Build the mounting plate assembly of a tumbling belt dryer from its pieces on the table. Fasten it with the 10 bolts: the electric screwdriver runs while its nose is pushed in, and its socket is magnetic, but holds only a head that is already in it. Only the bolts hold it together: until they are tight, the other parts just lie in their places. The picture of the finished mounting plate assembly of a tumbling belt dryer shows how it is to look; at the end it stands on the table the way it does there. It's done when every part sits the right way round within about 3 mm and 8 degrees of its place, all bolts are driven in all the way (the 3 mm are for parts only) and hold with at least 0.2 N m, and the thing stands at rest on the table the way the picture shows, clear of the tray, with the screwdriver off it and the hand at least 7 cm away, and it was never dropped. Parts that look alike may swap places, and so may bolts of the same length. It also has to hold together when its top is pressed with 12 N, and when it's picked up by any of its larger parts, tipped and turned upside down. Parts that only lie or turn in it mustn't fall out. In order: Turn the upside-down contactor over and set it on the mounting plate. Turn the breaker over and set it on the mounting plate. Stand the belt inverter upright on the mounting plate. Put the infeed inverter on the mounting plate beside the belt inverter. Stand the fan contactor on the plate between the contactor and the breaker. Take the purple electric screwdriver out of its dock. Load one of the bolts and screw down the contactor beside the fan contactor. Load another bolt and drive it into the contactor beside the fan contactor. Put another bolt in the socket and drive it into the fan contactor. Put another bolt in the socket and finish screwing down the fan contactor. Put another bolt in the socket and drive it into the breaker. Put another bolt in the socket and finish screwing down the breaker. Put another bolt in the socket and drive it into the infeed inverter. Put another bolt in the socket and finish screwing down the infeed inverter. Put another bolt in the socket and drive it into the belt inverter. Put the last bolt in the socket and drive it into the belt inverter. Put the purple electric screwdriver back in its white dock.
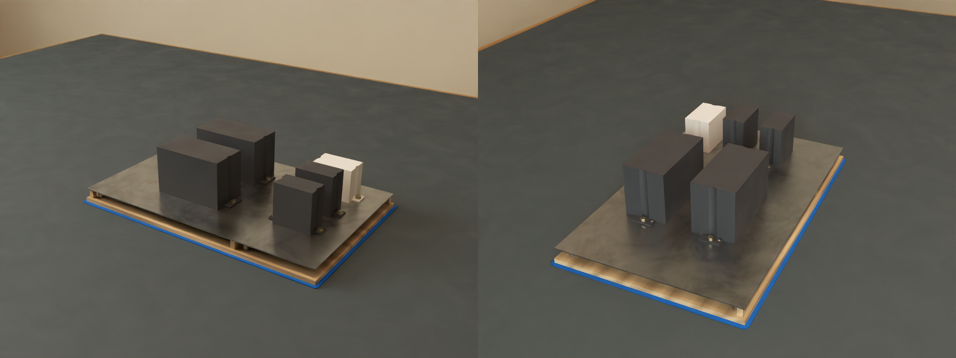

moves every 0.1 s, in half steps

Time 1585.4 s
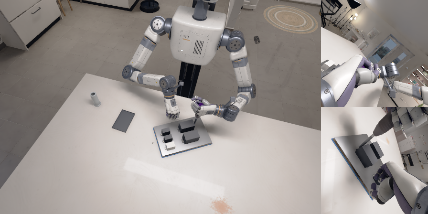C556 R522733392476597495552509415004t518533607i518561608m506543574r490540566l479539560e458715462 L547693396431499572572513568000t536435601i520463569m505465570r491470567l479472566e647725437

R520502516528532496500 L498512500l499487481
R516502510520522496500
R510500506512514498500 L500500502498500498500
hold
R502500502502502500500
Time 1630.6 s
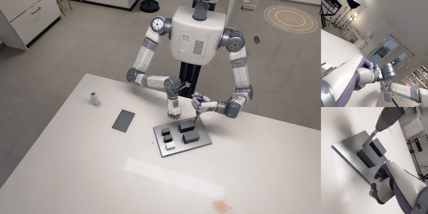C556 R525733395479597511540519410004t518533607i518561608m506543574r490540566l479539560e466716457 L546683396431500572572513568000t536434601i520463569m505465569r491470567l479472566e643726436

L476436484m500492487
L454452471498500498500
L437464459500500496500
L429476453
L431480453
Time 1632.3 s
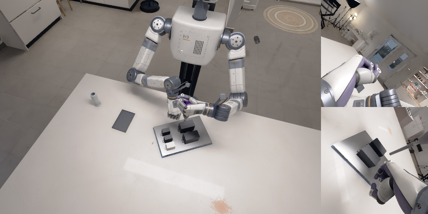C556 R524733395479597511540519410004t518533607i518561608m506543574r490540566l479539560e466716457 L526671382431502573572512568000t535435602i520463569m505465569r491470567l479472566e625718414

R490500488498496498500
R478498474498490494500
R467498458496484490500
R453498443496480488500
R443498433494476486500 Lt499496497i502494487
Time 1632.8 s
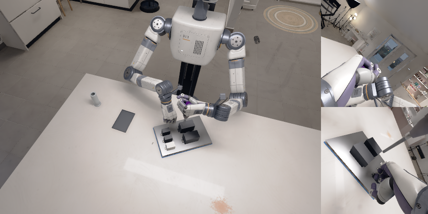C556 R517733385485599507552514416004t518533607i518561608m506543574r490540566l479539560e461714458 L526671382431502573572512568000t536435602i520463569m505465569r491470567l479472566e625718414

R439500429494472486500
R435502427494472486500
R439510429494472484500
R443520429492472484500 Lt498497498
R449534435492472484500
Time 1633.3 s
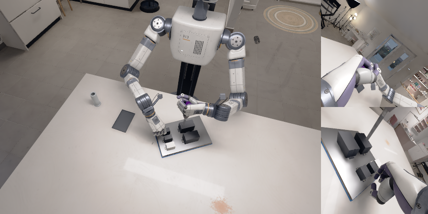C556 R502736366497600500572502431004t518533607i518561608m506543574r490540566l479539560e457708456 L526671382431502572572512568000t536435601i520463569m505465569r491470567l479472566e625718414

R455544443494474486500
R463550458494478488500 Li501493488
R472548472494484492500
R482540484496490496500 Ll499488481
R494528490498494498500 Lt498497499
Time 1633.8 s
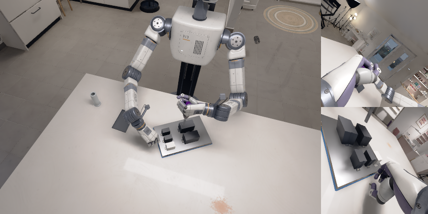C556 R495747358506600496581493442004t518533607i518561608m506543574r490540566l479539560e460707451 L526671382431502573572512568000t536435601i520463569m505465569r491470567l479472566e625718414

R498514494
hold
hold
hold
Lm501493487l498488481
Li500493488
hold
hold
Lm500492488
hold
Li501493488
hold
hold
Lt498496498
Lm499492488
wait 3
R500502500
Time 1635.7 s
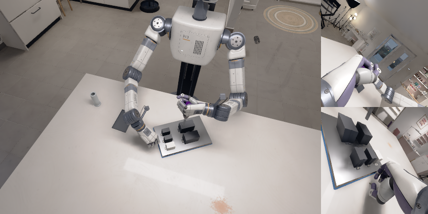C556 R495748357506600496582493443004t518533607i518561608m506543574r490540566l479539560e461707451 L526671382431502573572512568000t536435602i520463569m505465569r491470567l479472566e625718414

R500508500
R500514500
R500522500
R500524500
R500522500 Li502493488
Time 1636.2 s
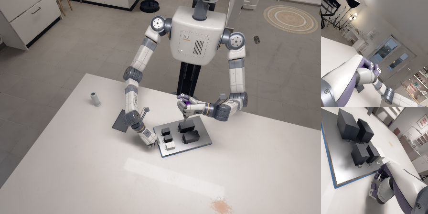C556 R495752357506600496582493443004t518533607i518561608m506543574r490540566l479539560e462708451 L526671382431502573572512568000t536435602i520463569m505465569r491470567l479472566e625718414

R498516498 Lm500492488
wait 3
Ll499488480
Lt498496497
hold
Li501493488
R500502500
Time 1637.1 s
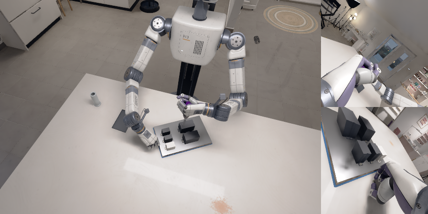C556 R495754357506600496582493443004t518533607i518561608m506543574r490540566l479539560e463709451 L526671382431502573572512568000t536434601i520463569m505465569r491470567l479472566e625718414

hold
R502502500
R502502502
hold
R500502500 Lt498497499
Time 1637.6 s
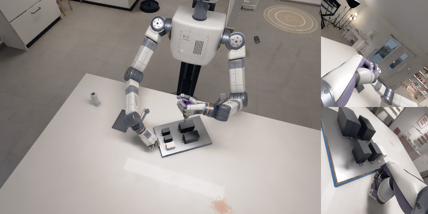C556 R495755357506600496582493443004t518533607i518561608m506543574r490540566l479539560e463709451 L526671382431502573572512568000t536434601i520463569m505465569r491470567l479472566e625718414

R500502500
R500502500
R500502502
R500502502 Ll498488481
R500504502
Ll499488481
R500500500
hold
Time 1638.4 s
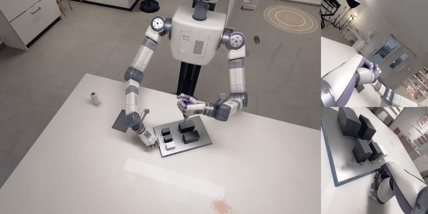C556 R495755357506600496582493443004t517533606i518561608m506543574r490540566l479539560e463709451 L526671382431502573572512568000t536435602i520463569m505465569r491470567l479472566e625718414

Ll498488481
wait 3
Lr498488483
hold
Lt499496498i500493487
R498498502 Lm501492488
R496498504
R492498506
R490498508
R488498508 Lm500492488
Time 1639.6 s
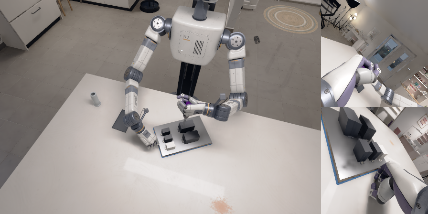C556 R493755358506600496582493443004t518533606i518561608m506543574r490540566l479539560e462709452 L526671382431502573572512568000t536435602i519463569m506465569r491470567l479472566e625718414

R488500506 Li501493487
R490500506
R492494506
R494486506
R496478504 Lt498496497r499488483
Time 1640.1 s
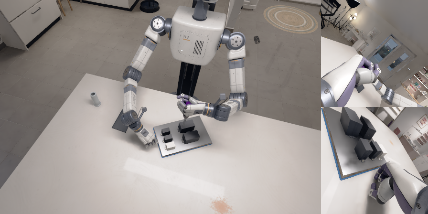C556 R491754359506600496582493443004t518533606i518561608m506543574r490540566l479539560e460709453 L526671382431502573572512568000t536435602i520463569m506465569r491470567l479472566e625718414

R498472502 Lm499492488
R500470502
R500474500 Lt498497498
R500484500 Li502494487
R500492500 Ll499488480
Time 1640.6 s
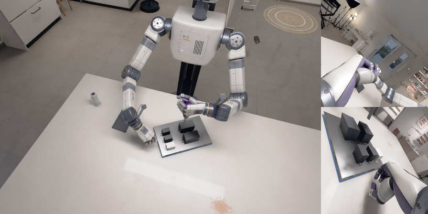C556 R491748360506600496582493443004t518533606i518561608m506543574r490540566l479539560e459708453 L526671382431502573572512568000t536435601i520463569m505465569r491470567l479472566e625718414

R500498500
hold
Lm500492488
hold
Li501493488
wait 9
Ll498488481
hold
hold
hold
hold
hold
hold
Li500493488
hold
Ll499488481
Lt498497499
Li501493488
hold
hold
hold
hold
hold
hold
Lt499496498
hold
hold
Lt498496497i502493488
hold
hold
hold
Lm501492488
Ll498488481
hold
Lm500492488
Li501493488
hold
hold
hold
hold
Lm499492488
Lt498497499
hold
hold
Ll499488481
hold
hold
hold
Lt498496498
hold
Lm500492488
hold
Lt498496497i500493488
hold
hold
hold
Ll498488481
Li501493487
hold
Ll499488481
hold
hold
hold
hold
Li502493488
hold
hold
Lt499497499l498488481
hold
hold
hold
hold
hold
Li501493488
hold
Lt498496497
hold
hold
hold
hold
hold
hold
hold
Li500493487l499488480
R500500500500504500500 L508496498
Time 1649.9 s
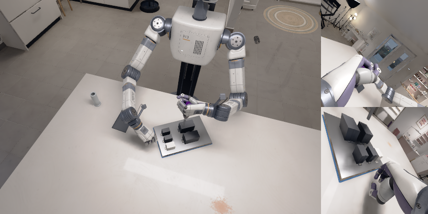C556 R491748360506600496582493443004t518533606i518561608m506543574r490540566l479539560e459708453 L526671382431502573572512568000t536434601i520463569m505465569r491470567l479472566e625718414

R502500500500510500500 L518494496t498497499
R502498500500522502500 L536490490
R502498498500534504500 L556484485
R502498498500544504500 L572480479
R502498496500552504500 L580478477i501493487
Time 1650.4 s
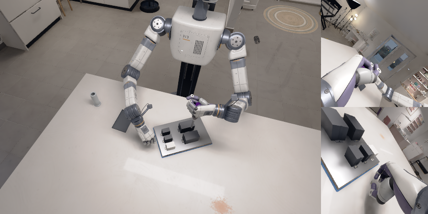C556 R491747359503600495564495423004t518533606i518561608m506543574r490540566l479539560e458710457 L539668379431502572572512568000t536435602i519463569m505465569r491470567l479472566e631717415

R502498496500556504500 L580476475
R502496496500558506500 L580474475
R502498496500560506500 L576474475
R502496496500560506500 L570478477l498488481
R502498496502560506500 L556484481
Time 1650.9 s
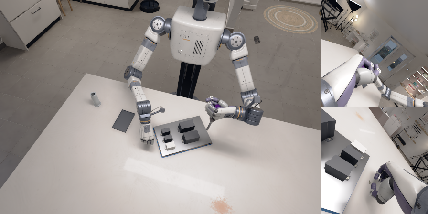C556 R491747358496600496517497402004t518533606i518561608m506543574r490540566l479539560e461715460 L558663372431502572572512568000t536435602i520463569m505465569r491470567l479472566e641712414

R500498494502558506500 L538488488
R500500494500556506500 L520492494i502494488
R500504496500554506500 Lt498496497
R502508496500544504500
R502510496502534504500
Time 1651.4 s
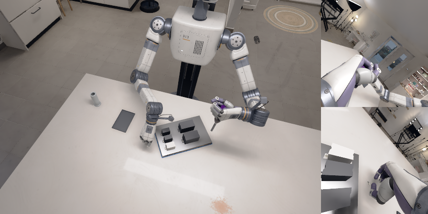C556 R491748357491600500474498404004t518533606i518561608m506543574r490540566l479539560e471719456 L562662371431502572572512568000t536435601i520463569m505465569r491470567l479472566e643711414

R500512498502522502500
R502510498500512502500
R500508500 Ll499488481
R500504500500502500500
Li501493488
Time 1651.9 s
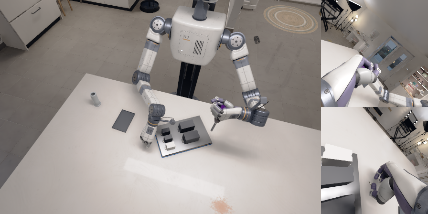C556 R491750357490600501465498406004t518533606i518561608m506543574r490540566l479539560e474719455 L562662371431502573572512568000t536434601i520463569m505465569r491470567l479472566e643711414

hold
Lt498497499
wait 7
Lr498488483
hold
Ll498488481
hold
Lt498496498
Rt500497500i500502500
R500506502500498500500
R500516502t500498500 Lt498496497
R500522502500496502500
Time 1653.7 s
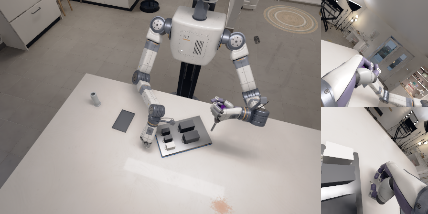C556 R491752357490600501466498406008t518531606i518563608m506543575r490540566l479539560e474720456 L562662371431502573572512568000t536435602i520463569m505465569r491470567l479472566e643711414

R502524500
R502522500
R502518500
R500512500
R498510500 Li501493487
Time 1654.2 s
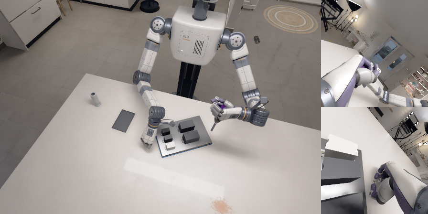C556 R491755357489599501468497405008t517531606i518563607m506543575r490540566l479539560e475721456 L562661371431502573572512568000t536434601i520463569m505465569r491470567l479472566e643711414

Ri499501500
hold
Ri499501501
hold
Lr499487484
Lt498497499
hold
Ri499501502 Ll499487481
hold
Rt501500501
Rt501501500i500499500
Rt501504499i501497499m500500498r500500498l500500498
R498508502t501506498i501495498m500500497r500500497l501500497 Lm501492488l498488481
Rt501506498i501495498m500500497 Lt499497498
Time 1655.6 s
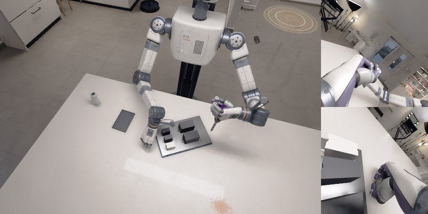C556 R491756356490599501468497405002t518534605i519560606m506543572r490540564l479539558e475721457 L562662371431502573572512568000t536435602i520463569m506465569r491470567l479472566e643711414

Rt500505499i500496499m500500497r500500497l501501497
Rm500500497r500500497 Lm500492488
Rt500502500i500497500m500500497l500500498
Rt500502500i500497500m500500497r500500497l500500498 Lr498488483
Ri500497500m500500497l500500498
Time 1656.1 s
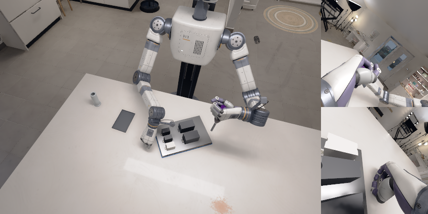C556 R491756356489599501468497405000t518539604i519557605m506543567r490540560l479540554e475721457 L562662371431502573572512568000t536435602i520463569m506465569r491470567l479472566e643711414

R500506502t500502499i500497500m500500497r500501497l500501498
Rt500501500m500500497l500501498
Ri500498501m500501498r500501498 Lm499492488
Rr500501499l500501499 Lt498496498i501493488
Rt500502500i500497500m500501499r500501499l500501499
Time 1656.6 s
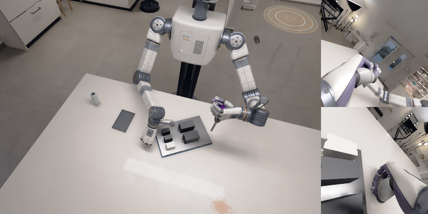C556 R491756356489599500467497405000t518540604i519555606m506544564r490542557l478541552e475721457 L562662371431502573572512568000t536435602i520463569m505465569r491470567l479472566e643711414

Rt500503499i500496499m500501499r500501499
Rr500501499
Ri501496499
hold
hold
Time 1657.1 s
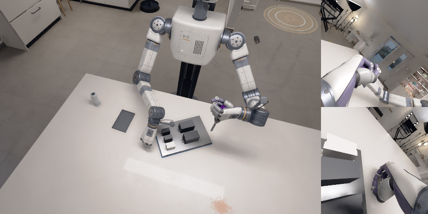C556 R490756356489599500467497406000t518541604i519555606m506545563r490543556l478542551e475721457 L562662371431502573572512568000t536435602i520463569m505465569r491470567l479472566e643711414

Rt500503499 Lr499487483
R502506504
hold
Ri500495499
R502504502 Lm500492488
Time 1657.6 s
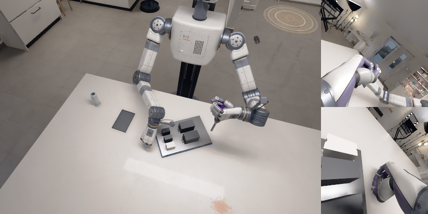C556 R491756356490599500467497405000t518541605i519555606m506545563r490543556l478542551e475721457 L562662371431502573572512568000t536435602i520463569m505465569r491470567l479472566e643711414

R502502502
R500500502t501504498i501495498
R500498502
R500496502
R500494502
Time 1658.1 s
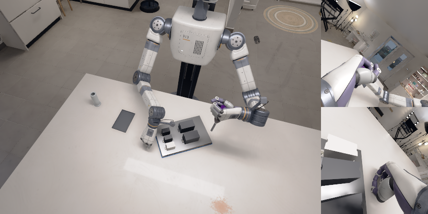C556 R491755356489599501468498405000t518541605i519554607m506545563r490543556l478542551e475721456 L562662371431502573572512568000t536435602i520463569m505465569r491470567l479472566e643711414

R500494500
hold
hold
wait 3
R500496500t500503498
R500488500t500503499i500497499
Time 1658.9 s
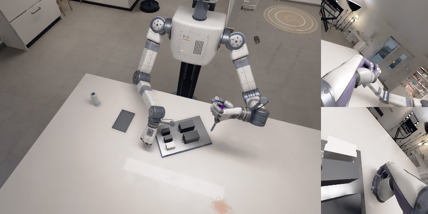C556 R491754356489599501468498405000t518541605i519554607m506545563r490543556l478542551e475720456 L562662371431502573572512568000t536435602i520463569m505465569r491470567l479472566e643711414

R500480500t500502499
R500478502i500498499m500500501
R500482502r500500501l501499501
R500488502t500502499m500500502 Lr498488483
R500496500r500500502l500499502
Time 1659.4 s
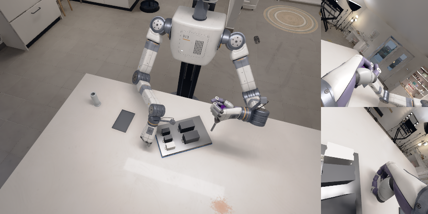C556 R491750357489599501468498405000t518541605i519554607m506545564r490542557l479541552e474720456 L562662371431502573572512568000t536435602i520463569m505465569r491470567l479472566e643711414

Rt500501499m500499502
Rl500500501
Ri500499499r500499501
Rt500502499i500498499m500500501l501500501
Lt497496497
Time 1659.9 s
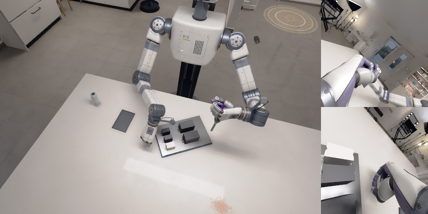C556 R491750356489599501468498405000t518540605i519554607m507544566r490541559l479541554e474719455 L562662371431502573572512568000t536435602i520463569m505465569r491470567l479472566e643711414

hold
Ll499487481
Rm500500501 Lt498497498
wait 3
Lr499488483
Ll498488481
hold
Lt499497499
hold
R500496502500498500500e492496498 L496498500
R500492502 L490500502
R500488502498496504500 L480500504500502498500
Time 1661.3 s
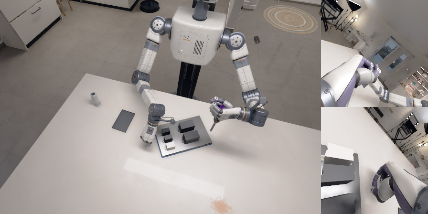C556 R491749357489599501468497405000t518540605i519554607m507544567r490541559l479541554e473719455 L560662371431502573572512568000t536435602i520463569m505465569r491470567l479472566e642711414

R502486506498494508500t501502500 L468502504
R502482510496488512500 L460504503498504498500
R502480514494484516500 L456506505498504500500
R504482518492482520500 L454506505498504500500
R506482520492480522500 L452504505500504498500
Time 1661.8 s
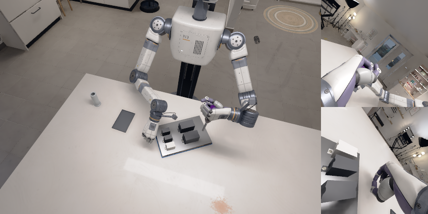C556 R491745359476597494481489402000t518541606i519554607m507544567r490541559l479541554e470719458 L550663372434502575575512565000t536435602i520463569m505465569r491470567l479472566e636712412

R506482522490476526500 L452504505500506498500
R506482522490476526500 L452504505
R506484522490476526500 L452504503498504498500
R506484522490476526500 L454504503498504498500t498496497
R508484524490476526500 L454506503498504500500
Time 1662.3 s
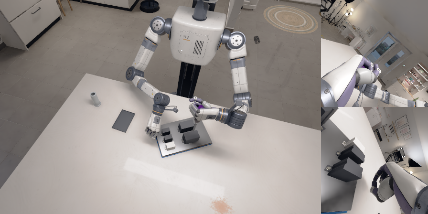C556 R492740364458588478506479403000t518541606i519554607m507544567r490541559l479541554e463719464 L538665373438502578578511562000t536435602i520463569m505465569r491470567l479472566e628712408

R508484526492476526500 L454506503498504500500
R506484524492476526500 L452506503498504498500
R504486522490476526500 L452504503500504498500
R504486520490476526500 L450504503500504498500
R504486522490476526500e464484522 L450506505498504498500
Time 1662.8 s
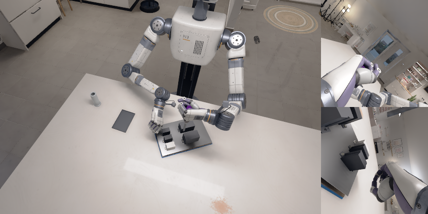C556 R493735369445574461532475409000t518541606i519554607m507544567r490541559l479541554e456718470 L526666374441502581580511559000t536434601i520463569m505465569r491470567l479472566e618711406

R504486522490476526500t500502499 L450506505498504500500t498497499
R502486522490474526500 L452506505498504500500m501492489
R502486524492476526500 L452506505498506498500
R502486524492476526500 L454504505
R504486524490476526500 L452504505500504498500
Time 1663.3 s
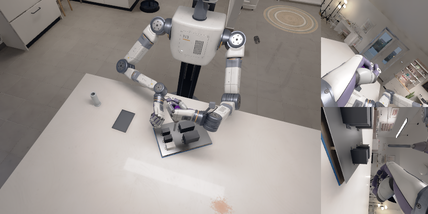C556 R493731374440556443556478420000t518541606i519554607m507544567r490541559l479541554e447714475 L513668376444502583583511555000t536435602i520463569m506465569r491470567l479472566e609710404

R502484524490476526500 L452504505500504500500
R502484522490476526500 L452504505498504500500t499496498m500492488
R502484522490474526500 L450506505498504500500
R502486520490476526500 L450506505498504498500m499492488e466484494
R502486522490476526500 L452506503498504498500
